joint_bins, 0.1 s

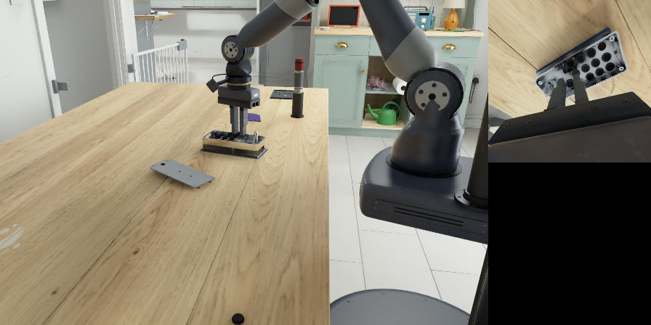R joints 0 44 82 0 54 97, 545 3 64, 0 0 -100, 99 -13 0, 17. Torso joints 430. Base. Camera -5 991 429, 44 -81 -38, -88 -47 0

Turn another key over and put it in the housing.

130 131 125 127 128 127 33 128 128 128 128
